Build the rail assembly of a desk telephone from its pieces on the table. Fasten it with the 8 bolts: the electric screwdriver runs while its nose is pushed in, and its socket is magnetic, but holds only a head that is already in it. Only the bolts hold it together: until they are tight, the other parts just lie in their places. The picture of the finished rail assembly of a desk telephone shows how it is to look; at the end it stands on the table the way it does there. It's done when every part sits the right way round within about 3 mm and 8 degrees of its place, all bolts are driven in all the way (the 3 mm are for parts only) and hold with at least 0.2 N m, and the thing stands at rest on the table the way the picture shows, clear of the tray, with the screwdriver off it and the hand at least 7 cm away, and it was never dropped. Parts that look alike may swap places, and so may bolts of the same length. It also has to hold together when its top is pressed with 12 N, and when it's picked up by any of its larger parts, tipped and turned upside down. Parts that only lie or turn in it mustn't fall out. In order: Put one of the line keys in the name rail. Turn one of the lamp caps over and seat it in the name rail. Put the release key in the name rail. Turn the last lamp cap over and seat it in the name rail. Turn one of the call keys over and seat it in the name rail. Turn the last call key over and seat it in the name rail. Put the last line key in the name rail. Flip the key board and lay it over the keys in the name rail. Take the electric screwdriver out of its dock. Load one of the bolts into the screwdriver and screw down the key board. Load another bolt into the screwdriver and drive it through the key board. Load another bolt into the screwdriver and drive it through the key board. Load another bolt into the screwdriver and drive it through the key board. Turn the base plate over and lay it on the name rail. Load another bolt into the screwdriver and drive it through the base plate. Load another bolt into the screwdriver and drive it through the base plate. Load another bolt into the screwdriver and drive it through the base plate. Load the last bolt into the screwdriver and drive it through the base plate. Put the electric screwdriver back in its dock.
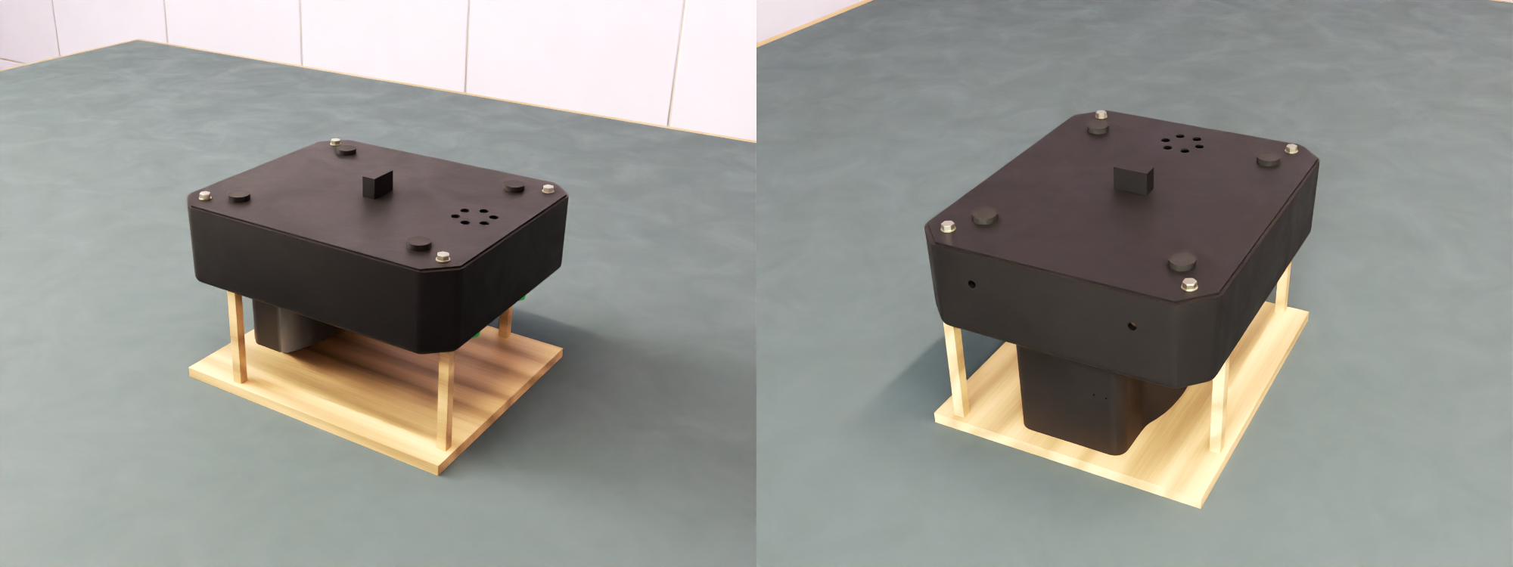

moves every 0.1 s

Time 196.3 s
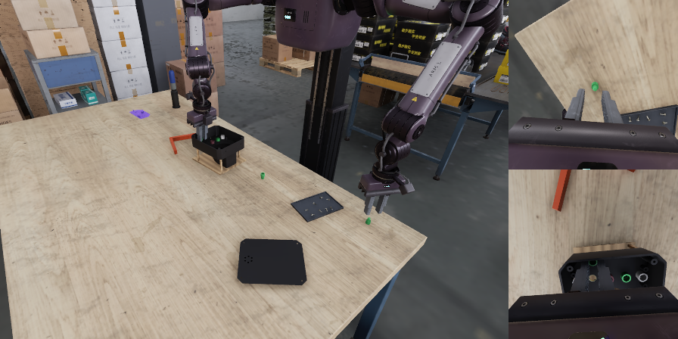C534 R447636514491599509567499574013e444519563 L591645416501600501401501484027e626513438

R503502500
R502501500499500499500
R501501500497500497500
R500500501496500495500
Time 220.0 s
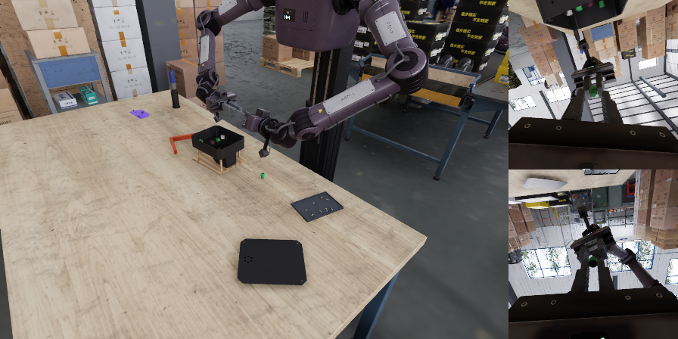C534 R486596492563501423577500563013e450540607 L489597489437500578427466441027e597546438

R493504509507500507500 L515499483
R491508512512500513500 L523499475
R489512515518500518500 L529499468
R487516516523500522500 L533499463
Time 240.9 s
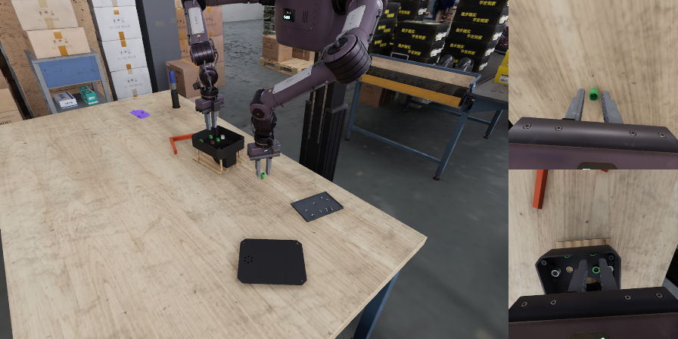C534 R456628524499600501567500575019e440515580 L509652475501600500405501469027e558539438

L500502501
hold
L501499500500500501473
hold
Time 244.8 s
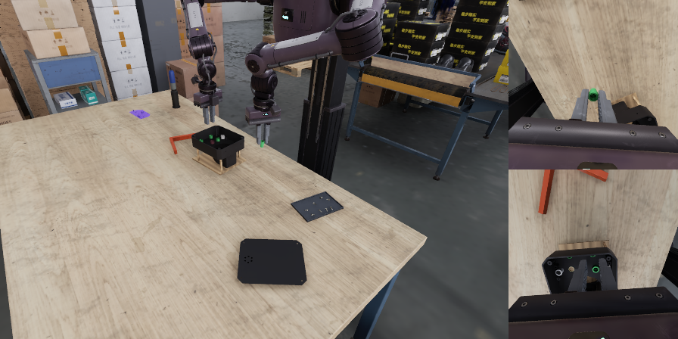C534 R453623527498600502566500575019e436512586 L506619478500600500405500469015e559524435

B500461500
B500455500
B501449500
B501445500
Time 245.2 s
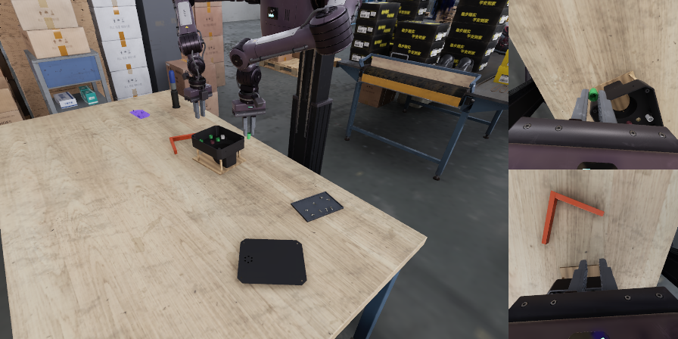C534 R440623543499600501567500575019e424512601 L493619494500600500405500469015e546524450

B500442500
B500440500
B500439500
B500440500
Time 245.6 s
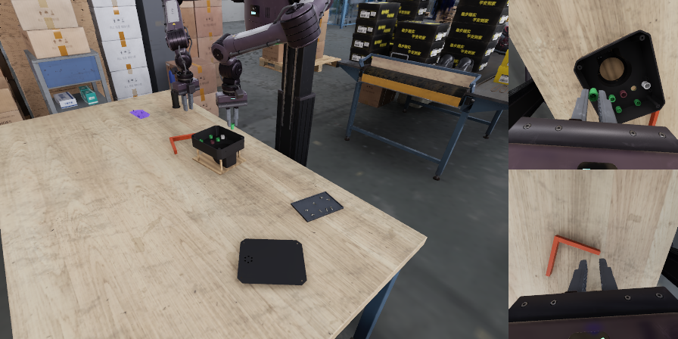C534 R423623564499600501567500575019e407512621 L476619515500600500405500469015e530524471

B500442500
B501447501
L501500499 B501452501
B500458500
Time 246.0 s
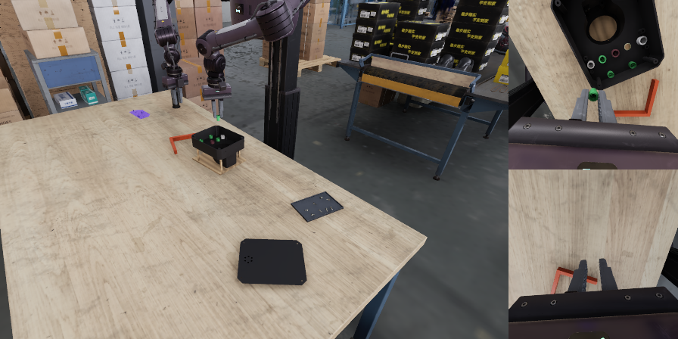C534 R408623583499600501566500575019e391512640 L461619534500600499405500469015e514524490

B500465500
B500472500
B500481500
B500490500
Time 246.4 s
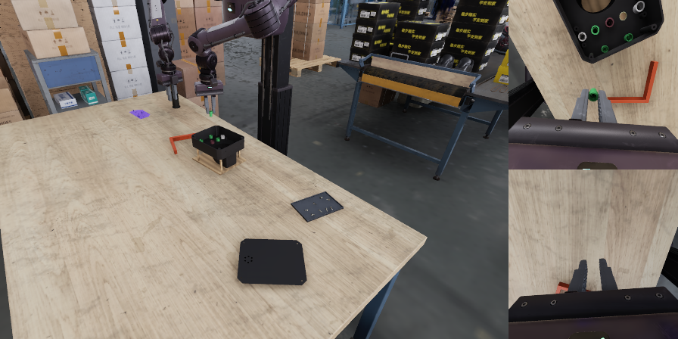C534 R400623593499600501566500575019e383512650 L453619544500600499405500469015e507524500

hold
hold
hold
hold
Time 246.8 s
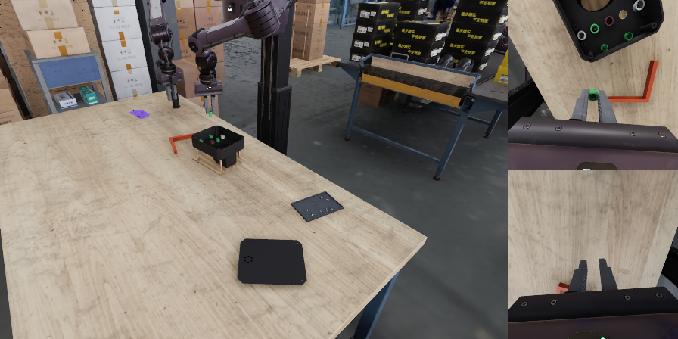C534 R400623592499600502566500575019e383512650 L453619543500600500405500469015e506524500

hold
hold
hold
hold
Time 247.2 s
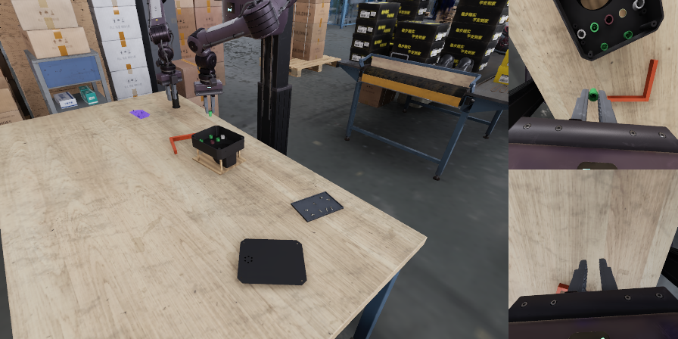C534 R399623593499600501566500575019e383512651 L452619544500600500405500469015e506524500

hold
hold
hold
hold
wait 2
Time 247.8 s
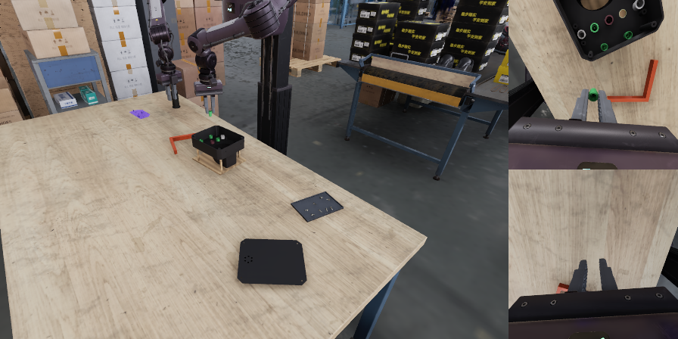C534 R400623593499600501566500575019e383512651 L452619544500600500405500469015e506524500

hold
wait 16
R500499501500501500504
R497500503500503500500 L501500496501504500500
R492502507500507500500 L500500490501508499500
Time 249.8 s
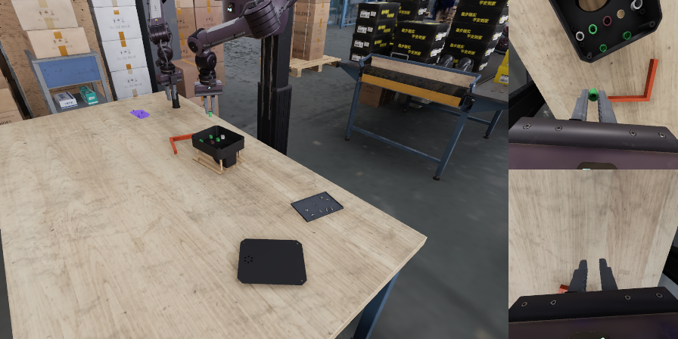C534 R398623594499600501569500572019e383512651 L453620542500600500404500473015e506524500

R483504514500516500500 L500500480503516498500
R473506520499524500497 L501501471504524498500
R465509525499530500500 L502501464505529498500
R460511528499534500500 L503500459506533498500
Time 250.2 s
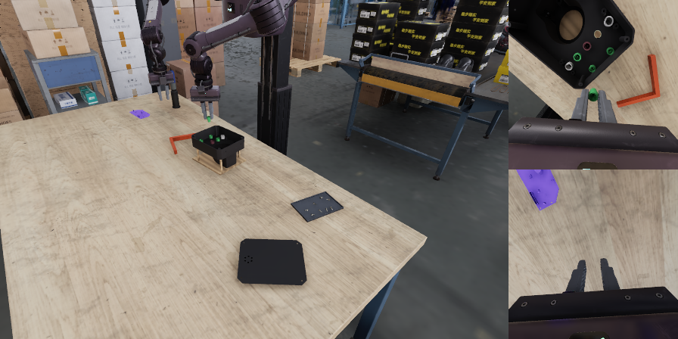C534 R385627603499600501592500540023e383514661 L453620529505600506401505512015e511521498

R459512530499537500500 L502501456508535498500
R459512531500538500500 L501503455508536498500
R457512532500538500500 L501508462507531499500e486494503
R455512532499539500500 L500513470506524500500
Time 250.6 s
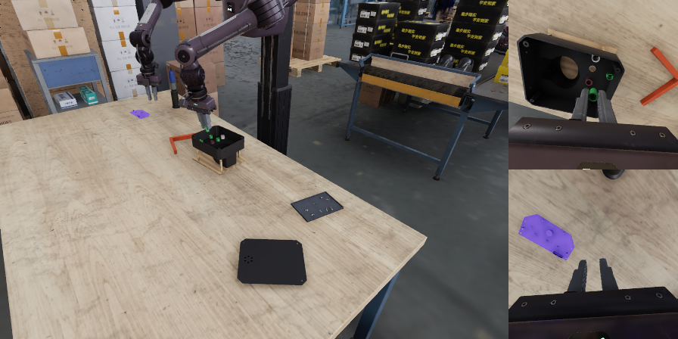C534 R366633616501600501598500482020e384517671 L453623510513598514418502557015e509517498

R456512531499538500500 L500517481504516501500
R460512528500535500500 L502520492502509500500
R468512521500529501500 L502519498
R476512516500522501500 L501516500
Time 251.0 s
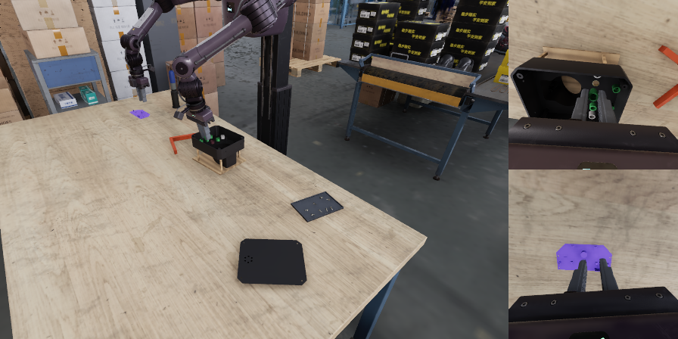C534 R349639627501600500577499437020e386522672 L453631507515598516426501567015e504520500

R485512510500513500500 L502511500
R493511504500506500500 L502506501
R498508501
R501505500
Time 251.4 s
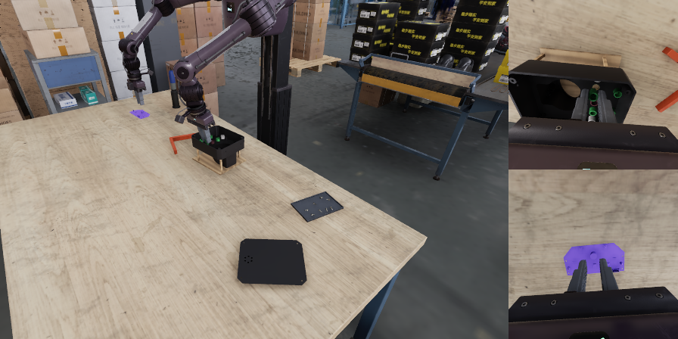C534 R345643629501600500571499430020e386526669 L453634507515598516426501567015e503522501

L501499500
hold
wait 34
L501500501
L500501503500501501500
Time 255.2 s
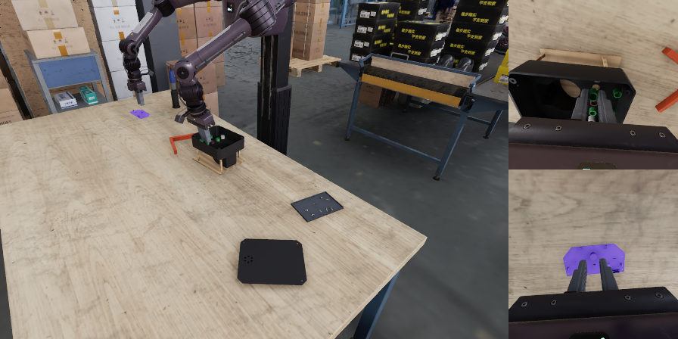C534 R345644629501600500571499430020e386526669 L453634507515598516425501567015e503522501

L499502503
L500503502
L501503501
R501499500 L502502500
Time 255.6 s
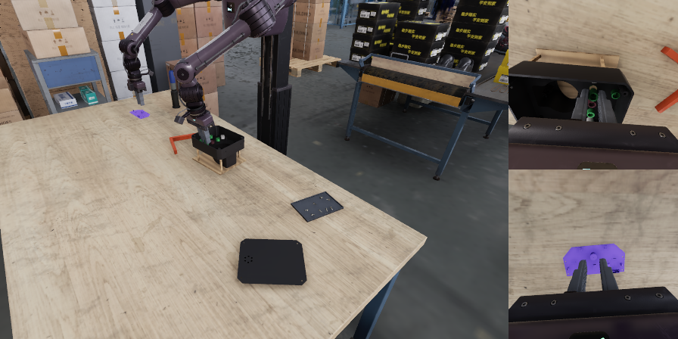C534 R345644629501600500571499430020e386526669 L452636508514598515426500567015e503523501

L502502500
L501502500
hold
L501500499
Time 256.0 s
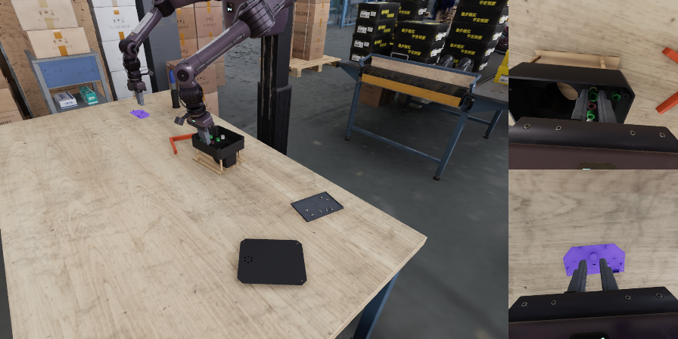C534 R345644629501600500571499430020e386526669 L452636508514598515426500567015e502524501

L501500499
L500500499
hold
L500500500498500501500
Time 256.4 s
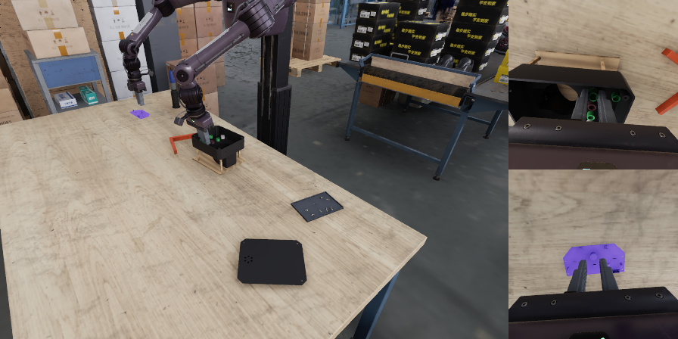C534 R345644629501600500571499430020e386526669 L452637507514598516426500567015e502524502

L500500500496500503500
L501500500495500505500
L501500500495500506500
L501500501494500506500
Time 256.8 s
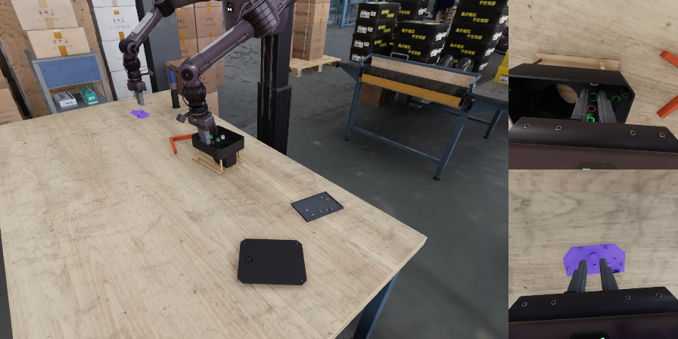C534 R345644629501600500571499430020e386526669 L452637507508599509426500567015e506523500

L501500501494500506500
L501501501495500505500
L501501501497500504500
L501502501
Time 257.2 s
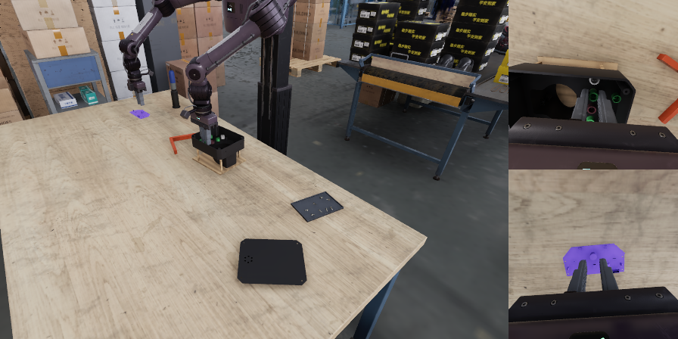C534 R345644629501600500571499430020e386526669 L452637508501600501426500567015e511523499

L501503501
L501504500500500500500
L501504500
hold
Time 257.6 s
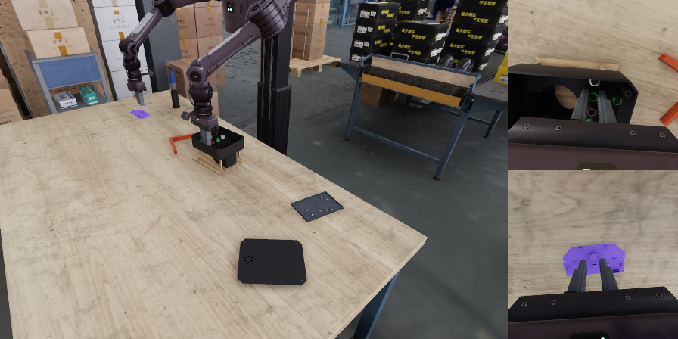C534 R345644629501600500572499430020e386526669 L453639508501600501426500567015e511524499

hold
hold
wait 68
R501502500
R501506499
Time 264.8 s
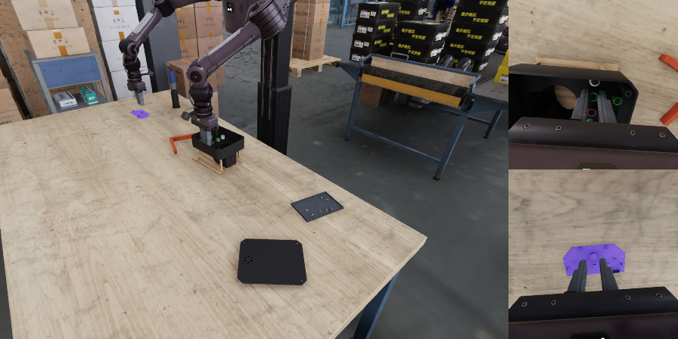C534 R345644629501600500571499430020e386526668 L452639508500600501426500567015e511524499

R501510499
R501513499
R501514500
R501513499
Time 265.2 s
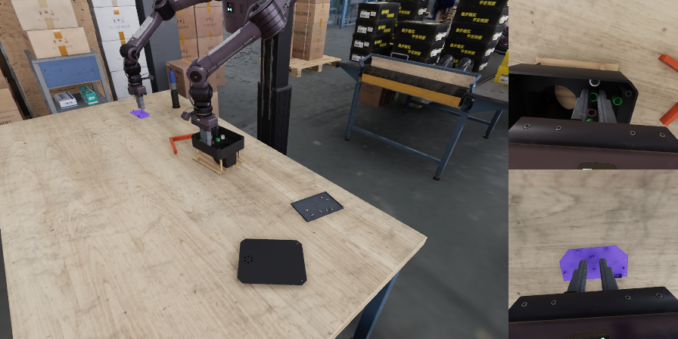C534 R345650628501600500572499430020e387530665 L452639508500600501426500567015e511524499

R501511500
R501508500
R502505501
R501502500
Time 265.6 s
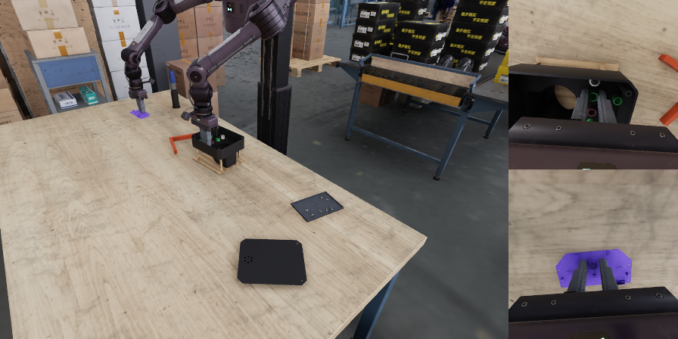C534 R345655628501600500571499430020e388533662 L452639508500600501426500567015e511524499

R501500500
hold
R501499501500500501480
hold
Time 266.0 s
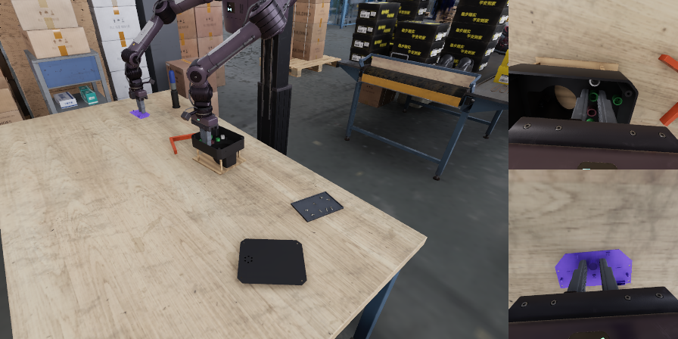C534 R345655628501600500572500430020e388533662 L452639508500600501426500567015e511524499

R501499500500500500500
hold
hold
hold
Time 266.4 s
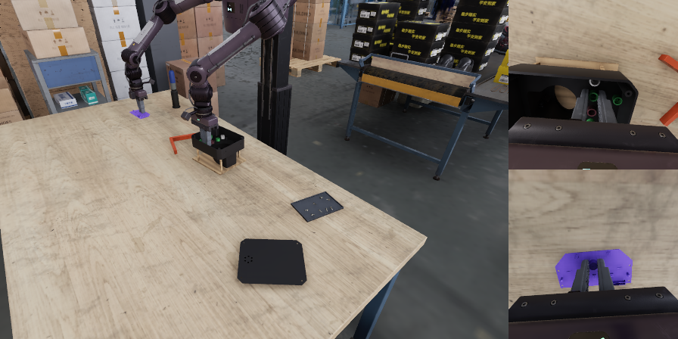C534 R345655628501600500572499430013e388534662 L452639508501600501426500567015e511524499

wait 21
L501500500500500500515
L501500500500500500506
hold
hold
hold
hold
hold
hold
hold
